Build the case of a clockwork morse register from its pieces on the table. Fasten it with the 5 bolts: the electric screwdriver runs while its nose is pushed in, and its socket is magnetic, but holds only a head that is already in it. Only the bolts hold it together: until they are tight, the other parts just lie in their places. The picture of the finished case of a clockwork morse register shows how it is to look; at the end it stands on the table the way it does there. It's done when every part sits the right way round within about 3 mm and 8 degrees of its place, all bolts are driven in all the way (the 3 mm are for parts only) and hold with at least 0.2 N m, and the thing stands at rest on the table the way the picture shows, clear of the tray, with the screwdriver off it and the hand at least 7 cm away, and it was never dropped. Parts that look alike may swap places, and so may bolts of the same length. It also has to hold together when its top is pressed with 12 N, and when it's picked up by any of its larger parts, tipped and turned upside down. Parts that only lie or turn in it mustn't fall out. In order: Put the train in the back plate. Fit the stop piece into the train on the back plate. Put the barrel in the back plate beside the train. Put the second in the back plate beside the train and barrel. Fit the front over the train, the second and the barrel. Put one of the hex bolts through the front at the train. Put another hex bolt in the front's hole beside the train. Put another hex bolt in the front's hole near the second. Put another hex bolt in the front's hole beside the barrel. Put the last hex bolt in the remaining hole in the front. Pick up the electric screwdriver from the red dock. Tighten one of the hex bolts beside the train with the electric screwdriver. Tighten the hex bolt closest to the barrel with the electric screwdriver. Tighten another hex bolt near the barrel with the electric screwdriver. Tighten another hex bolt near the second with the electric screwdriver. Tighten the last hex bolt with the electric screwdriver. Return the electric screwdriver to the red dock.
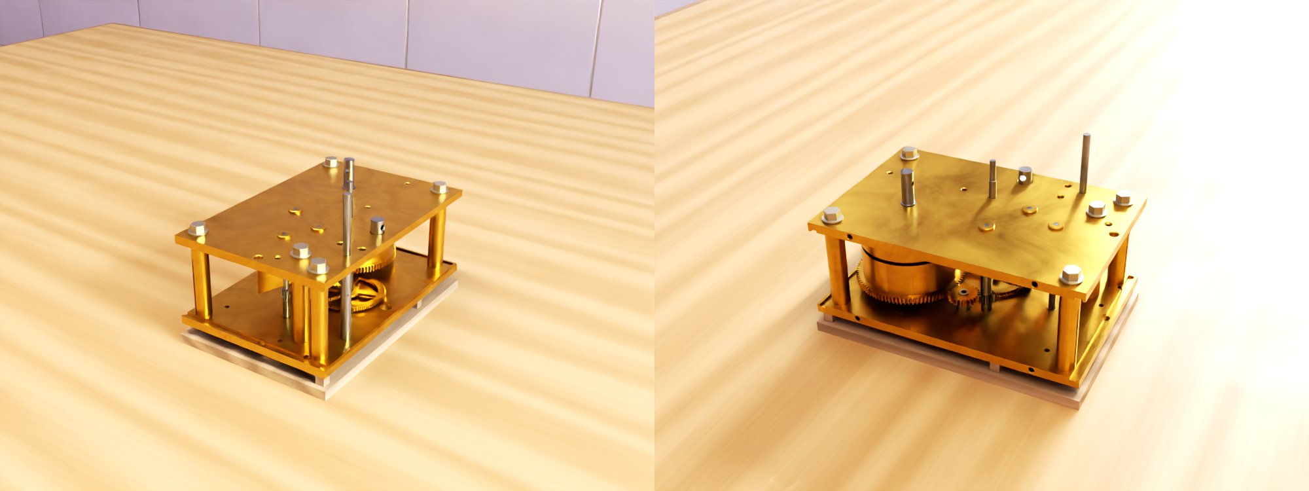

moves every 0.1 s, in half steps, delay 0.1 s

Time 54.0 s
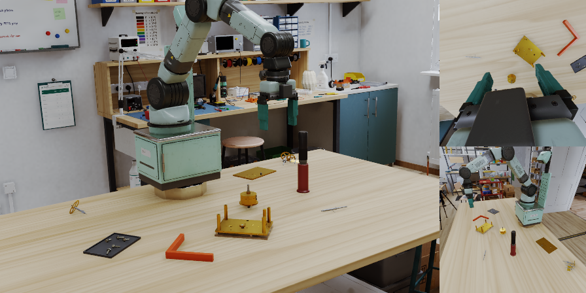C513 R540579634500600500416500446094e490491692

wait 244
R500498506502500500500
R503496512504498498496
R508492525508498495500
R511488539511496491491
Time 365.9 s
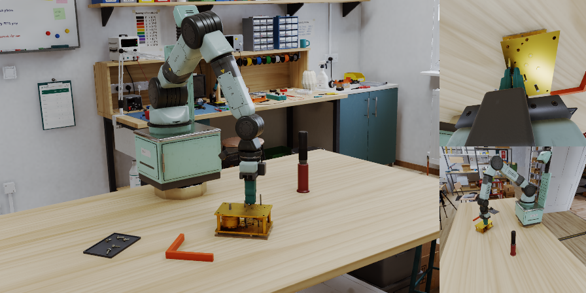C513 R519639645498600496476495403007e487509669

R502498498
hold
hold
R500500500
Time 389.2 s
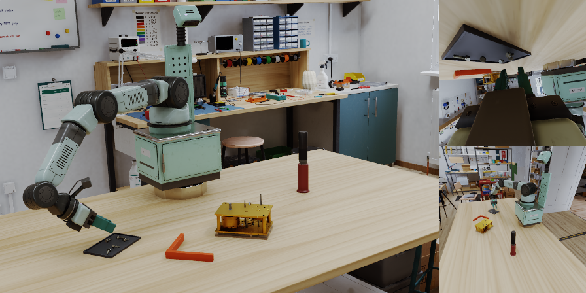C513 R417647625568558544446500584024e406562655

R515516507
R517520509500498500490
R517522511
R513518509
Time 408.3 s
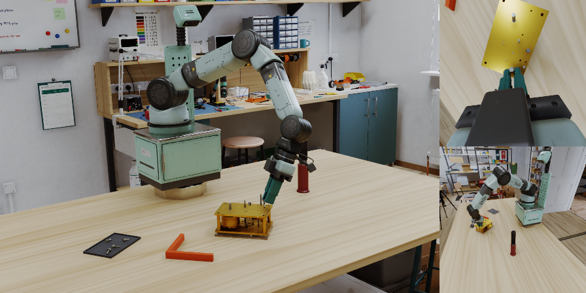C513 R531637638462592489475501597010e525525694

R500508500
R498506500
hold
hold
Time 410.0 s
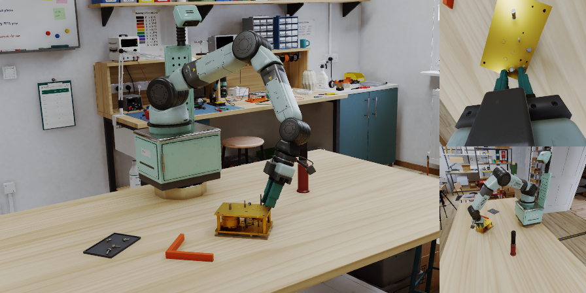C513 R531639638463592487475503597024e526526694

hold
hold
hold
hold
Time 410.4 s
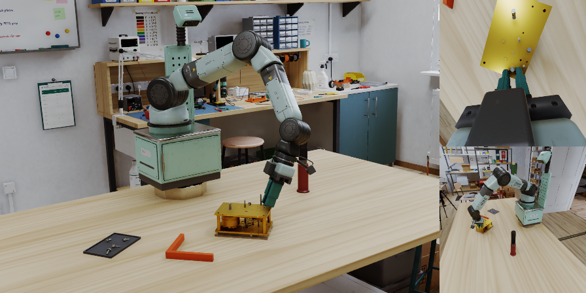C513 R531639638463592487475503597015e526526694

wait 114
R502492500
R502482502
R500466496498504496500
R493454487495510492505
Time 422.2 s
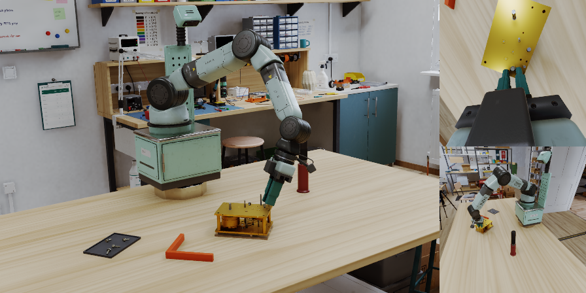C513 R532637638463592487475503597015e526525695

R469464462489522485500
R443486443482536477503
R423498438480544472500
R415504445479542470500
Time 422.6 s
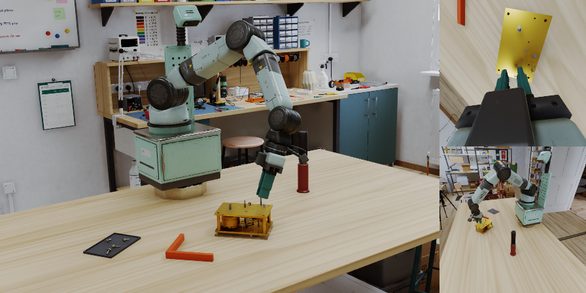C513 R525630630471594485492513599019e520517693

R409506449477542470500
R406508452478542472500
R402510456478542474505
R402512460478540474503
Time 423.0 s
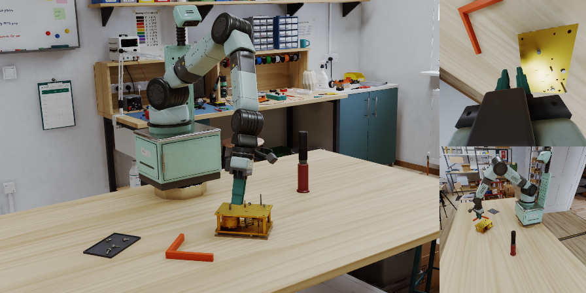C513 R506632619486596476527527592018e508511683

R402512462480538474500
R399512464480538474500
R399514468478540474500
R399514472476540474500e363502445
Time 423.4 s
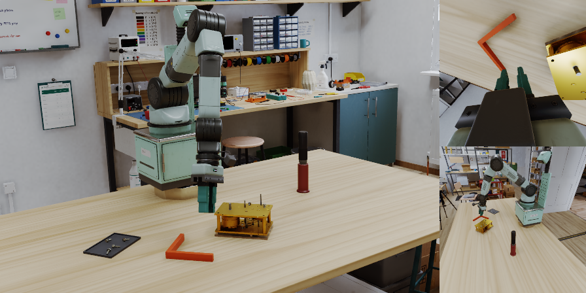C513 R484634611495593464559532575021e487507670

R400514476476538476500
R398514478478536474505
R392516481476538474500
R392516485474538474500e362536481
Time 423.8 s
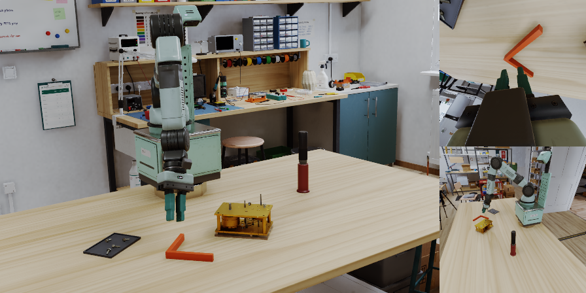C513 R462637606500586449583529548024e457509660

R393518489474538474497
R393520491474536474500
R398522499472536474500
R398524507472536476500e361570522
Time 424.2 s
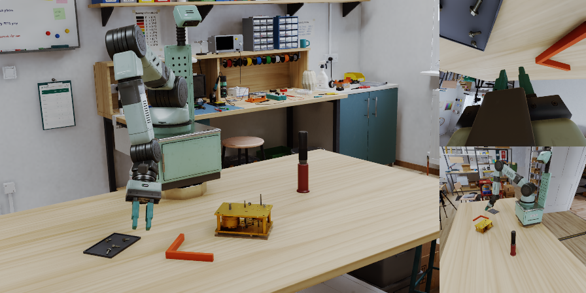C513 R439641603498574433597518518023e428518658

R417522513474530480500e366572535
R433518516479524484500e391566539
R455514514485516487500
R471510508489510493500e454534522
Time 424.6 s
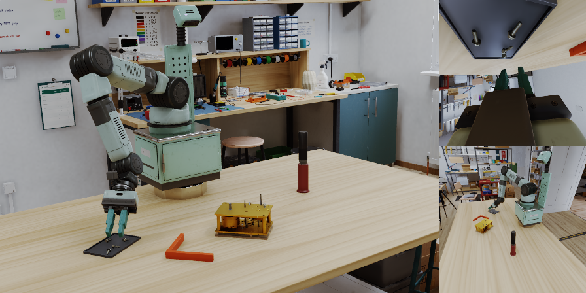C513 R420646605492561421600504492023e401533665

R486504503
hold
R500500500500500500500
hold
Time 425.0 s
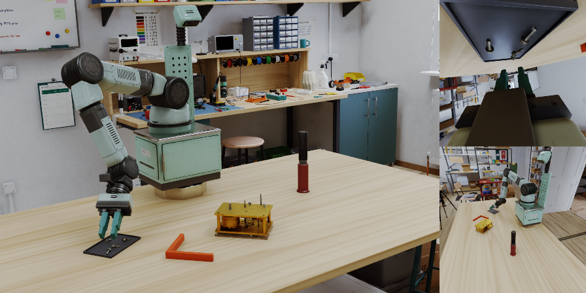C513 R416647607490558419599500488023e395537668

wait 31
R502500500500500500497
R502506496
R503512492500498500493
R503520488500496500500
R505526484500496500500
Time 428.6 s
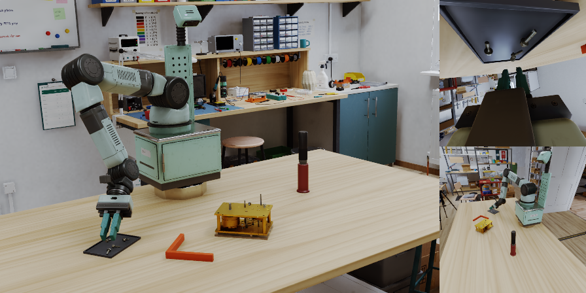C513 R417648606490558419599500488016e395538667

R503524486500496500500
R501516490
R500510494
R500506496
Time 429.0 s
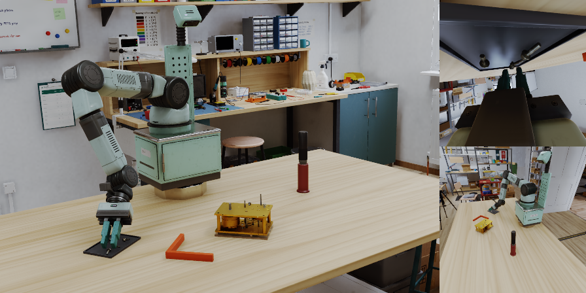C513 R417653603493558419600500491016e395543666

R500504498
hold
R500502500
R500502498500500500483
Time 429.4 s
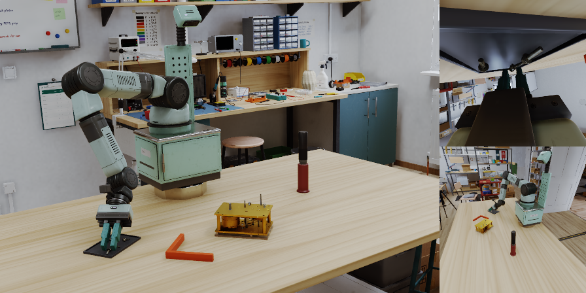C513 R417654602493558419600500491016e395544665

hold
R500500500
hold
hold
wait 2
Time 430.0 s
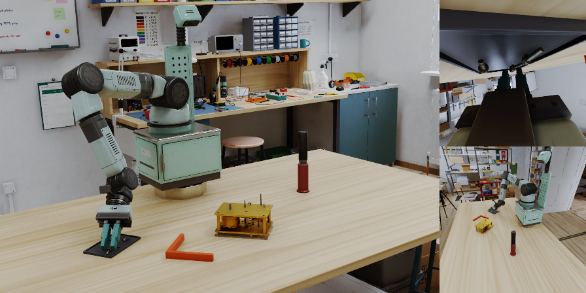C513 R417654602493558419600500491016e395544665

hold
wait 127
R500492500
R500482500
R508464499502496500500
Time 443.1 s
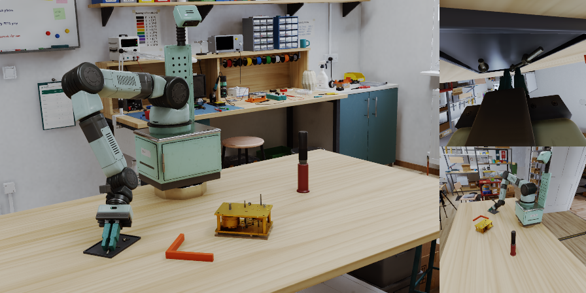C513 R417653602493558419600500491010e395544666

R520448496506490500500
R549448490518474500500
R581460487528458502500
R604468493533448505500
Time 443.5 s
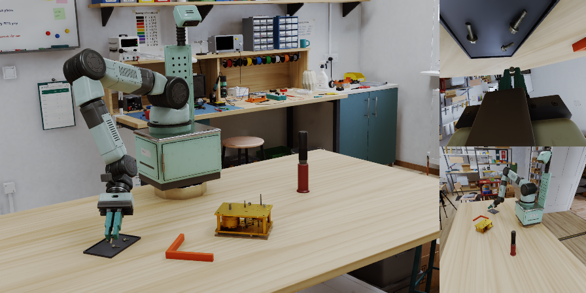C513 R423644601500563422600500500010e398532667

R613474505533446507500
R611480513533446509500
R612482519531446513500
R610484525529448516500
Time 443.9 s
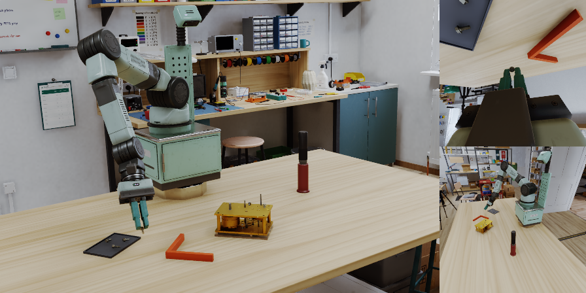C513 R446639601523580444592501539010e411519665

R609484529528450518500
R605484531524450520500
R605484535522450522500e603476489
R601486538520450524500
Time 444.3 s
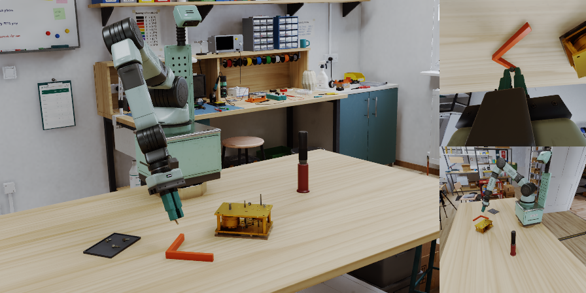C513 R469635607528592471571501570010e432512661

R601486538518450527500
R600486540514452529500
R598486540512452529500e605498507
R592488541508452529500
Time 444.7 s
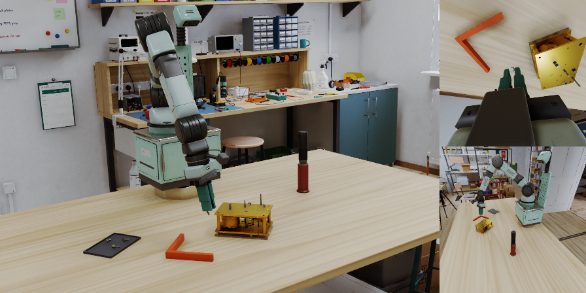C513 R491632615515599493540500592010e456509661

R594488544507450532500
R590488547503450532500e602510522
R586490547501450532500
R587492551499448532500
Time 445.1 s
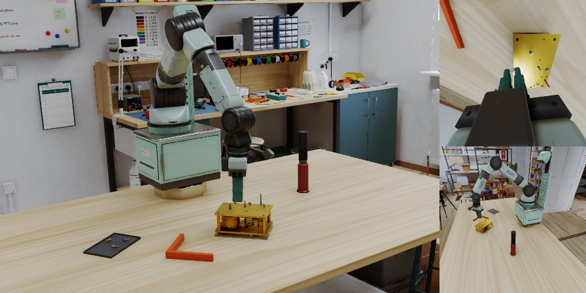C513 R511629624493600500504501600010e477510664

R581494555495448533500
R575498560491448531500
R563506557488454527500e580516549
R542526543492468519500
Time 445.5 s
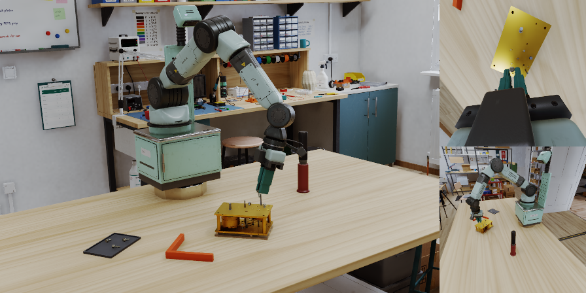C513 R529628636471595489465500594010e499513674

R520542524497482510500
R507540507
R502528502
R500514502500500500500
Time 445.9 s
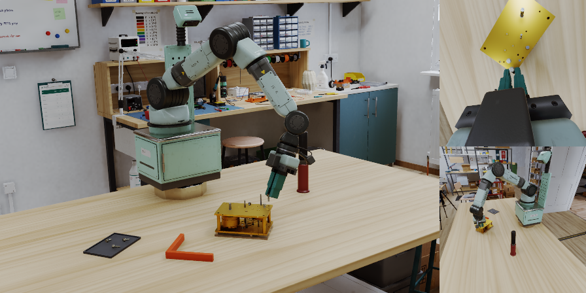C513 R535635642465592480451500587010e508518677

hold
hold
hold
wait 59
R500504500
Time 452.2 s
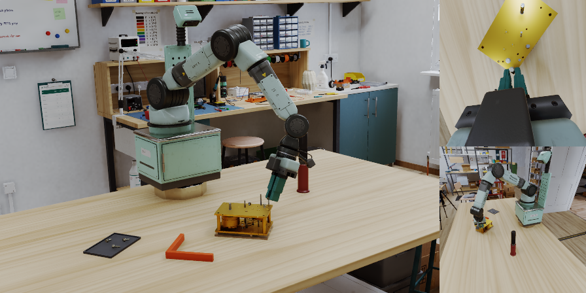C513 R535636642465592480451500587010e509520677

R500506500502500500500
R500508498
R500508498
R500506500
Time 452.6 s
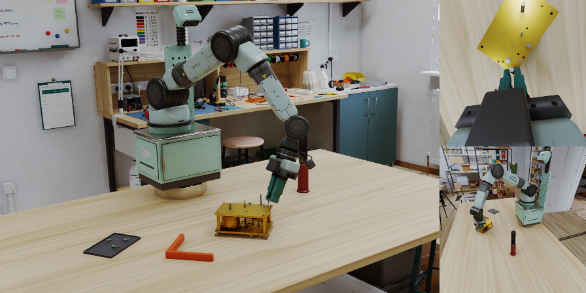C513 R535638642465592481451499587010e509520676

hold
hold
hold
hold
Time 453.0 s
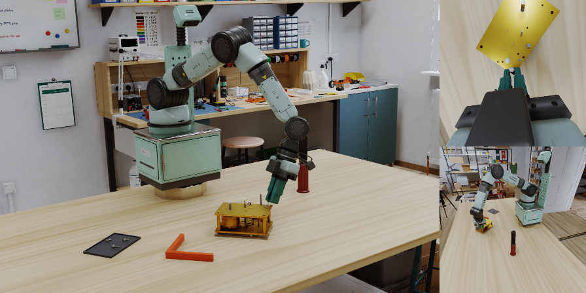C513 R535638642465592481451499587010e510521676

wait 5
R500502500
R500506500
R500508500
R500508500
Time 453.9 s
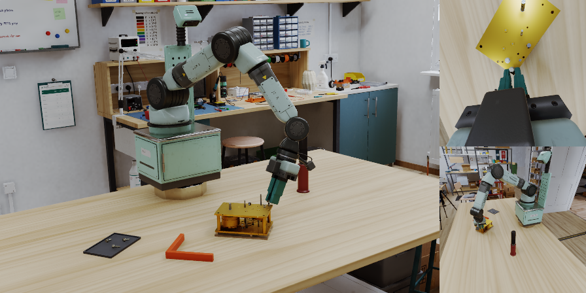C513 R535639642465592481451499587010e510521676

R500506500500500500514
R500504500500500500505
hold
hold
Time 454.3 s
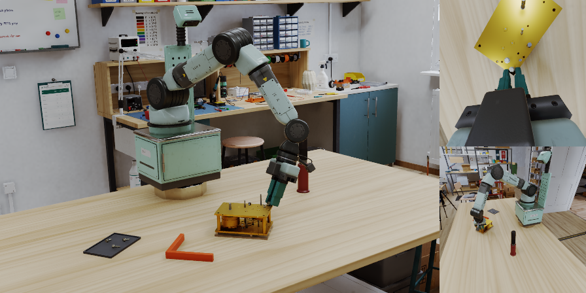C513 R535640642465592481450499587020e510522676

hold
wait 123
R500498500
R500492500
R502482500
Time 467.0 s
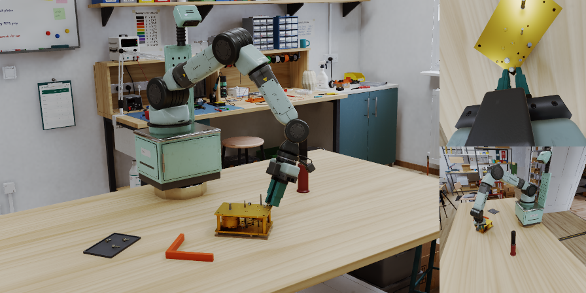C513 R535640642465592481450499587015e510522676

R502466502
R494454502504498502504
R468450497512496505500
R439452489521494506500e440468473
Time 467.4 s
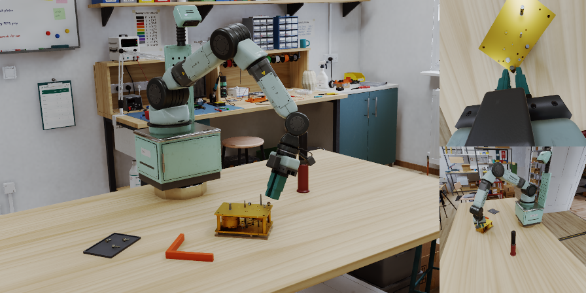C513 R535633642465592482450498587015e508518677

R416462485529492508500
R404474486533492505500
R398484484536494501500
R400490482536494497500e414496455
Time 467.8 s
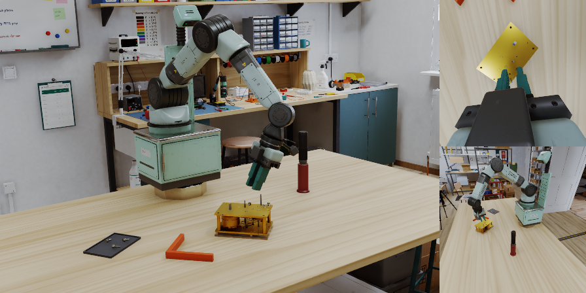C513 R518625640461592498446479581019e493511671

R400496480534494493500
R398500482533496491505
R402502484533498487500e407512464
R400506484531498483503
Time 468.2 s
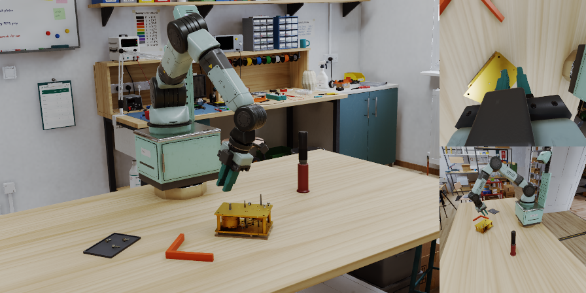C513 R496624636465592520441462571019e475511662

R402510484528500480500
R400512482528502476500
R404514482526504472500e390536477
R408518482522504470500
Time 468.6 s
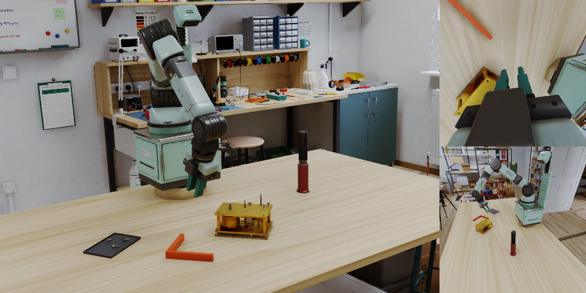C513 R475626633479589540435457562022e453515656

R412522481517506468500
R410524479517508466500
R408526480515510465504
R410528477509510463500e398570505
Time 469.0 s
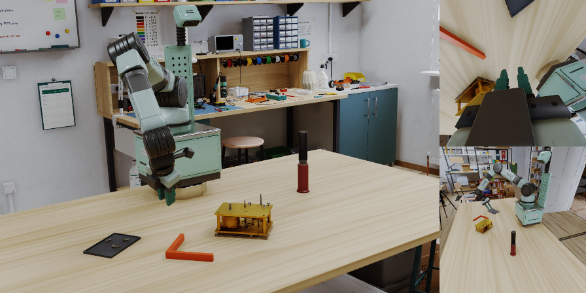C513 R455630629503585553428465560022e431525654

R412534477507512461500
R418538479505512463500
R428542480501512466497
R436544481498512470500
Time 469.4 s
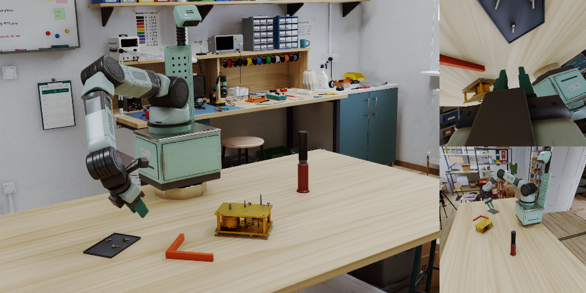C513 R436637624530577556425482564026e411542655

R451538486498510476500
R463530491499508482500
R473522494499506488500
R486514495498504494500
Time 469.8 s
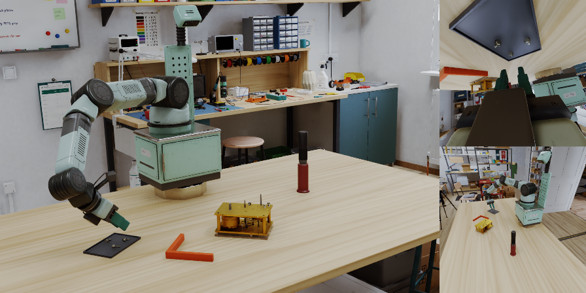C513 R425645621549570552429497570023e402558658

hold
R498502498500500500500
hold
hold
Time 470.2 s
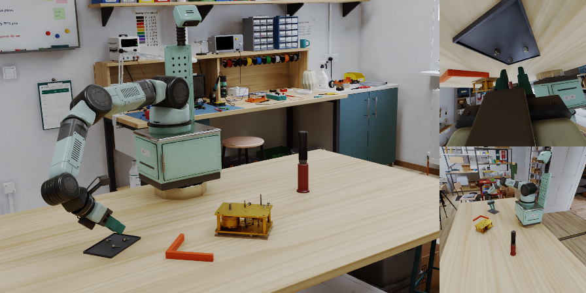C513 R423647620552569551430500571023e402562658

hold
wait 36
R500500500500500500503
R502504502
R506508503500500500494
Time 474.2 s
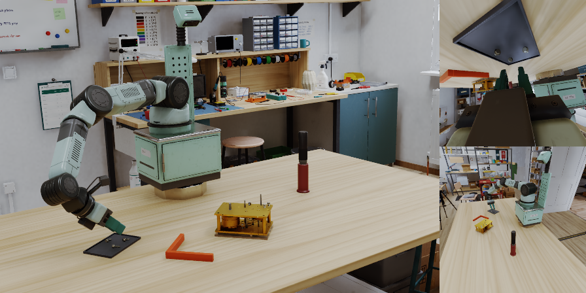C513 R423647620552569551430500571026e402562658

R511514507
R513520509500500500490
R513522509
R513522509
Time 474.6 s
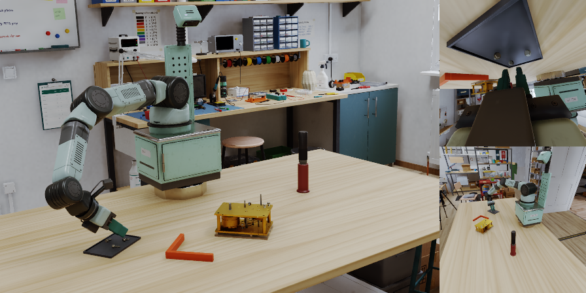C513 R425650622552569551430500571016e402562658

R509518507
R504512506
R502508504e494508502
R502504502
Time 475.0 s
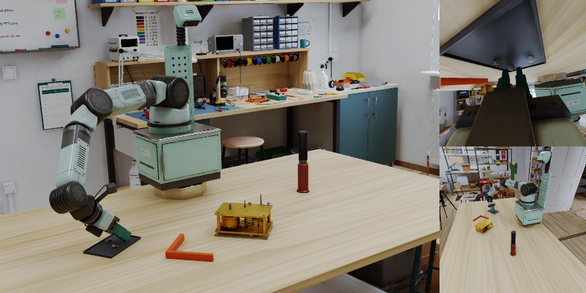C513 R427654623552569551430500571016e402564658

R502502502
R500502500
R500502500
hold
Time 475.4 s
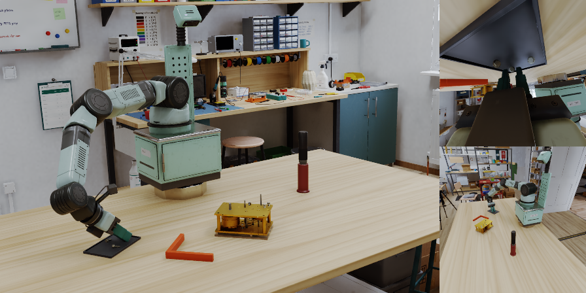C513 R427654624552569551430500571016e401564658

R500500500500500500483
R500500500
hold
hold
hold
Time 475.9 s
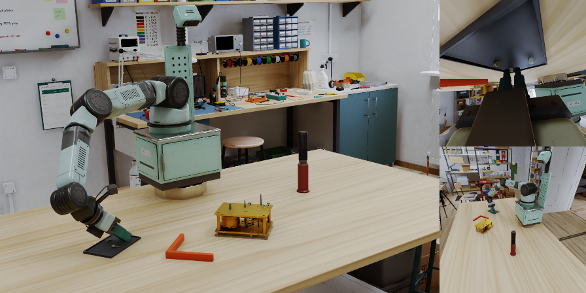C513 R427654624552569551430500571011e401564658

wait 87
R500498500
R500488500
R504474500
R518458499496504504500
R540452497491510511500
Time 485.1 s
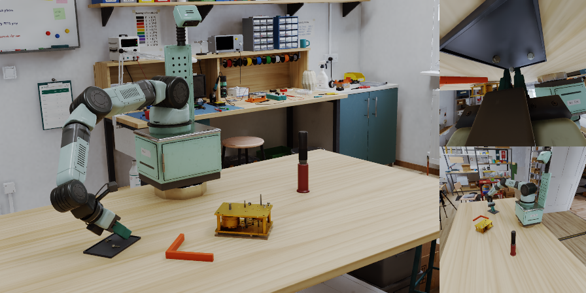C513 R427652624552569551430500571010e401562659

R570464492484520519500
R592480492478526526500
R602484492476528530500e540398503
R598484492478530530500
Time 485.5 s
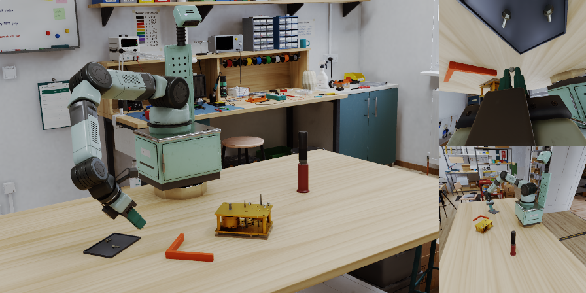C513 R441644622547581536440499580010e403542660

R600484492481530532500
R600486494481528534500
R600486494483528536500
R598484494485530535500
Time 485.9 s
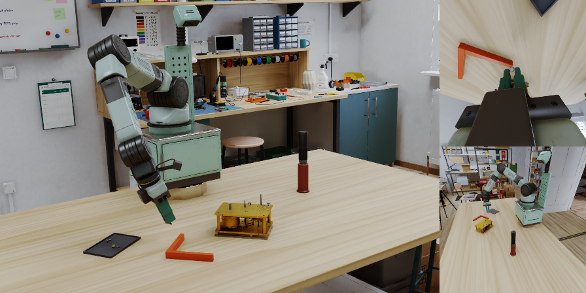C513 R463641621531594515458499591010e422523658

R596482494487530537500
R596482496491528537500
R596482498493528537500
R598480500493528539500e666502540
